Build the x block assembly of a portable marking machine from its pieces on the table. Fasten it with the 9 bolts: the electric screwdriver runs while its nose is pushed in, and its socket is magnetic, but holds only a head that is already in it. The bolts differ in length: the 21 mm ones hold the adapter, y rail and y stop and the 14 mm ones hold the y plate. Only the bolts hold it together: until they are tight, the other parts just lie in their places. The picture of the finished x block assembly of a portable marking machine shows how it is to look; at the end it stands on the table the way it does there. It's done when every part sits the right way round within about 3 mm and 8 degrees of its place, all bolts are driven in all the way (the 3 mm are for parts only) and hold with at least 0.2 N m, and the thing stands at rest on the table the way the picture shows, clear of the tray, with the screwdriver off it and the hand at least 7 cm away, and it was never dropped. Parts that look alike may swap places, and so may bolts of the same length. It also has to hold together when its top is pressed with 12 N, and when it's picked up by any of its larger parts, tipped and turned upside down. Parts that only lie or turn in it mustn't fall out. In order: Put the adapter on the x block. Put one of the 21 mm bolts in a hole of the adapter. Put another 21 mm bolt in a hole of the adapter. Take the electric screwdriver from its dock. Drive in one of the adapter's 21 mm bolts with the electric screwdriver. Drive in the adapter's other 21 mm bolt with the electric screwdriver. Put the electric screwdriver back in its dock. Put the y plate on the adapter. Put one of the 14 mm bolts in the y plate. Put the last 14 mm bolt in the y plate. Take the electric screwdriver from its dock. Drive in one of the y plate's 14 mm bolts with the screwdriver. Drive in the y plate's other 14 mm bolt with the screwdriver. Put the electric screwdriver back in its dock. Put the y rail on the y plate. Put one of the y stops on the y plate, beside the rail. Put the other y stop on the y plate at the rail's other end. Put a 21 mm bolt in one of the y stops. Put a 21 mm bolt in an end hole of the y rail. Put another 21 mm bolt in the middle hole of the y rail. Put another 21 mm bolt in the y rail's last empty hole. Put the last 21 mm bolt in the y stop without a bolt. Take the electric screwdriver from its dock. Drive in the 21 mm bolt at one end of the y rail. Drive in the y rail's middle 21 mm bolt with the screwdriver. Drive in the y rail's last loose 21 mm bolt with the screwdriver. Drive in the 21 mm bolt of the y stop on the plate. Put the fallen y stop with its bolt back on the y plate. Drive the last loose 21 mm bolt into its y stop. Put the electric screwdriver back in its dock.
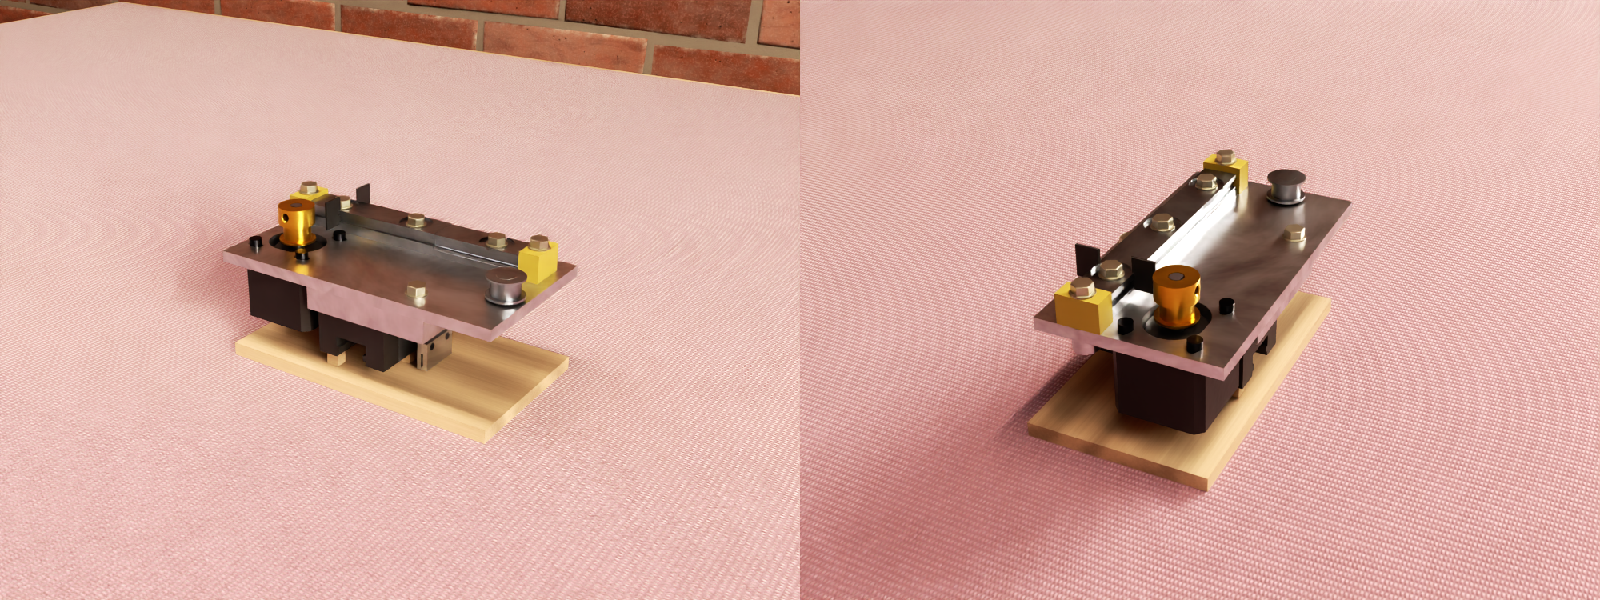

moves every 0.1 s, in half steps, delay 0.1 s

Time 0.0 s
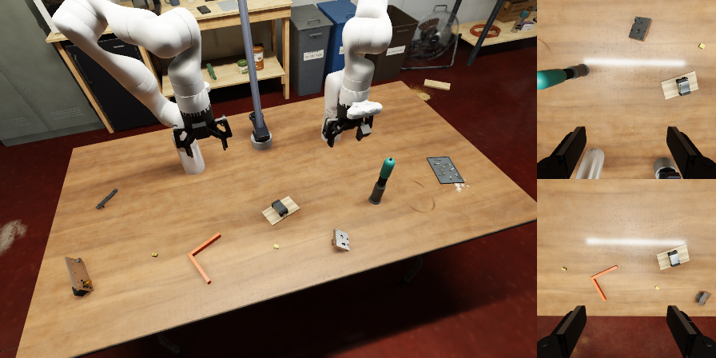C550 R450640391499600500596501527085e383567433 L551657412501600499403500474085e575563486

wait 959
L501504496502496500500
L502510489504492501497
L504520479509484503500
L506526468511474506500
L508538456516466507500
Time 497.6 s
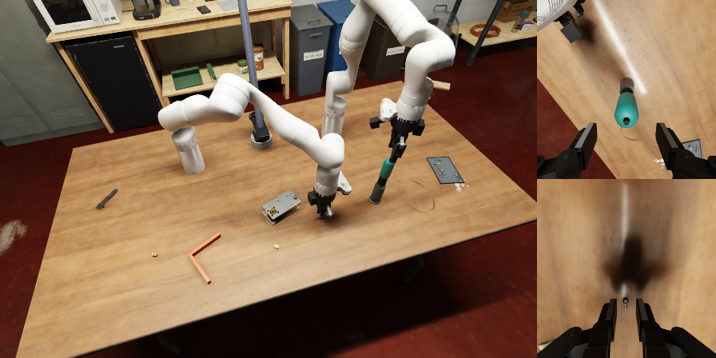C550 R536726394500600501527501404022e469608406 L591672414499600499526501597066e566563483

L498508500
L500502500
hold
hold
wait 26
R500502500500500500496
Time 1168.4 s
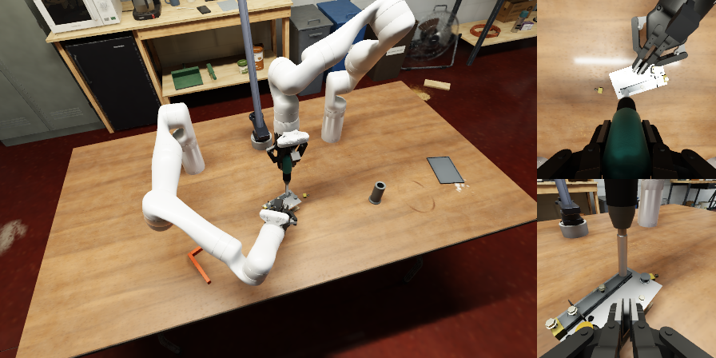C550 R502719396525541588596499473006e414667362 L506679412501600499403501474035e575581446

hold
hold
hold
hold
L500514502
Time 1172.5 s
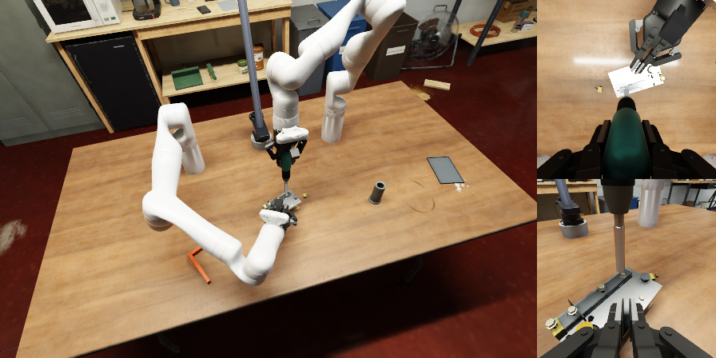C550 R502719396525541588596499473006e414667362 L505675412500600499403500474035e569575454

L472490483
L476498482
L479502484
L484504491
L489504496
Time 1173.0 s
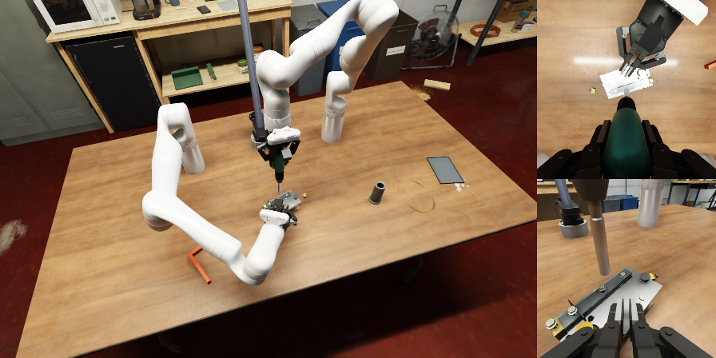C550 R502719396525541588596499473006e414667362 L499672407501600499403500474035e564578450

L498502498498500500500
hold
hold
hold
hold
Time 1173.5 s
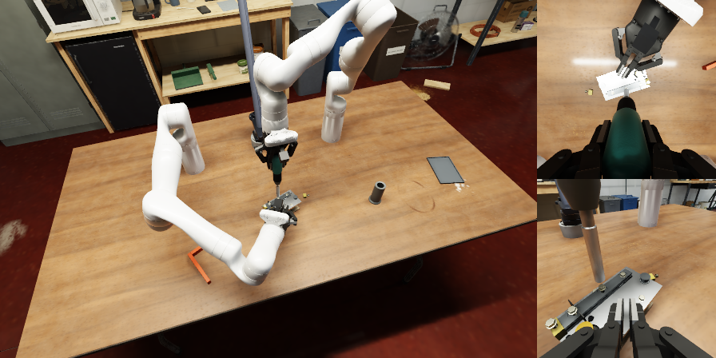C550 R502719396525541588596499473006e414667362 L497673407501600498403500474035e563578449

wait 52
L500502500
L500506500
L500512500
L500512500
L500510500
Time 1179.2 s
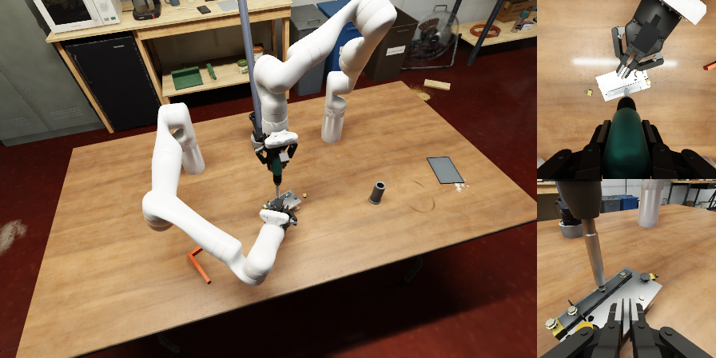C550 R502719396525541588596499473006e414667362 L497675407501600498403500474035e563579448

L500506500
L500502498
hold
hold
hold
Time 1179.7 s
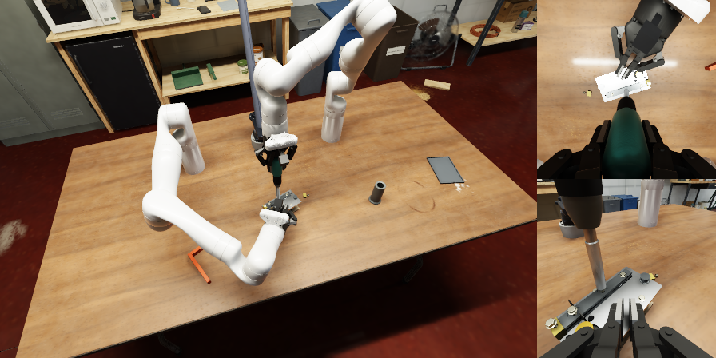C550 R502719396525541588596499473006e414667362 L497677407501600498403500474035e563579448

hold
L500498500
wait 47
L500500500
L500506500
L500512500
L500514500
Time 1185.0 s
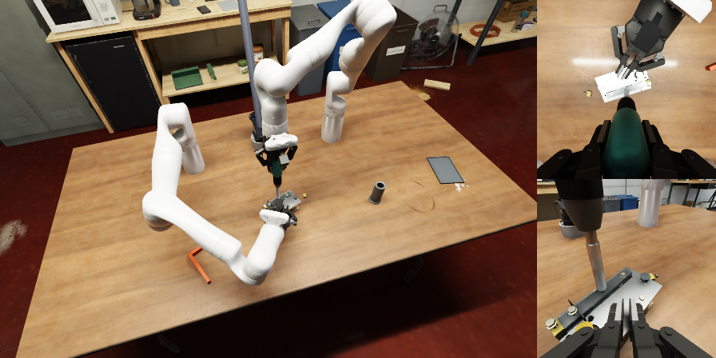C550 R502719396525541588596499473006e414667362 L497677407501600498403500474035e563579448

L500516500
hold
L500512500
L500514500
hold
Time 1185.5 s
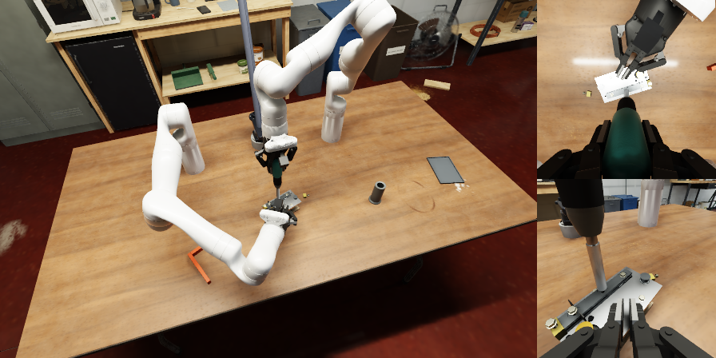C550 R502719396525541588596499473006e414667362 L497678407501600499403501474035e562580447

hold
L502514500
hold
hold
L500514500
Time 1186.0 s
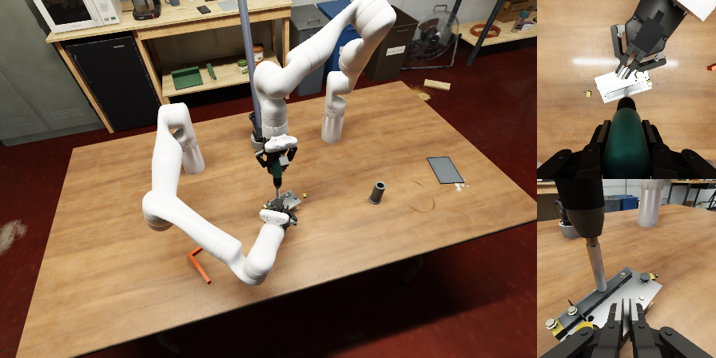C550 R502719396525541588596499473006e414667362 L497678407501600499403501474035e563580447

hold
hold
hold
Le494498503
hold
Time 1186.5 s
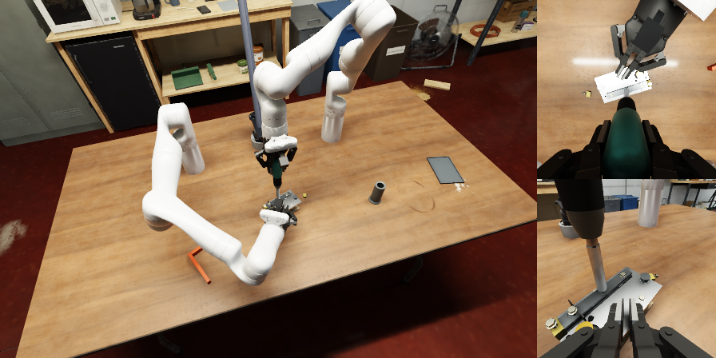C550 R502719396525541588596499473006e414667362 L497679407501600499403501474035e562580447

L500514500
hold
L502516500
hold
hold
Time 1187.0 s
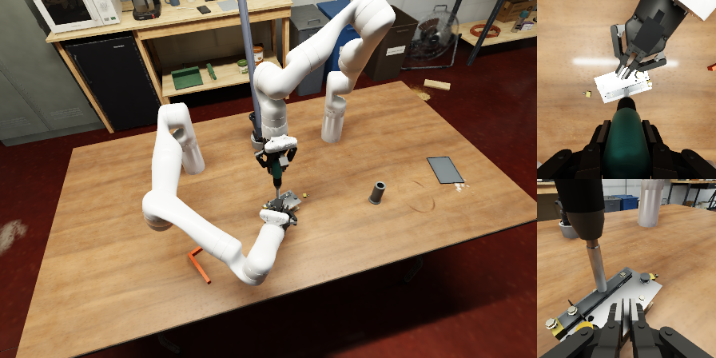C550 R502719396525541588596499473006e414667362 L497679407501600499403501474035e562580447

hold
hold
L500516500
hold
L500516500
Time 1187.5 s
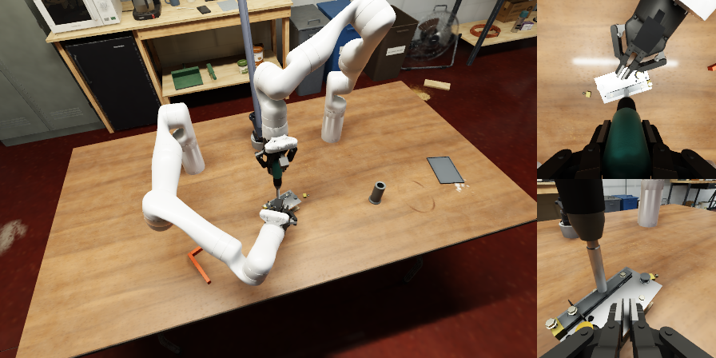C550 R502719396525541588596499473006e414667362 L497679407501600499403501474035e562580447

L502518500
hold
hold
hold
hold
